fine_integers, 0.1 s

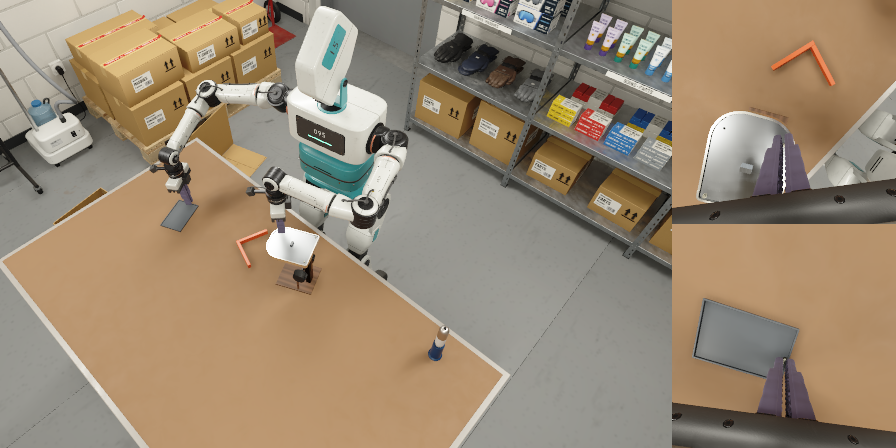R 406 -507 29, -3 5 -100, -92 -39 1, 5. L 416 11 220, 0 0 -100, -78 -63 0, 5. Base. Camera 1201 757 1615, -51 -34 -79, -55 84 0
40625,-50750,2931,-25951,17235,823,519,41613,1119,21954,28285,-13566,-11,451,0,0,0

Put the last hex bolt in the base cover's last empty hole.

40767,-50975,2375,-26104,17330,124,760,41576,1199,21776,28299,-13571,-54,0,0,0,0
